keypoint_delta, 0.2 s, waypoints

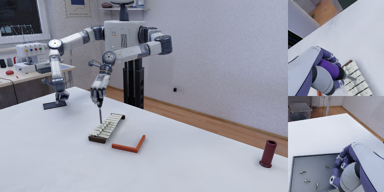R -597 601 1330, -32 95 3, 8 0 100, 0, tips 17 36 106, 19 58 108, 6 44 74, -10 40 66, -21 39 59. L -229 428 977, 2 100 1, 36 -2 93, 27, tips 14 -23 124, 24 -65 125, 5 -65 125, -10 -44 56, -22 -42 51. Base. Camera 617, 0 38 93, 100 -1 0

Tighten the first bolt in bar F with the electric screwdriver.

R500500500500499505500499496t500500500i499500500m500500500r500499500l500500499 L498501501494501486505500514t502465487i498516494m500514495r500500500l500500501 B500500500
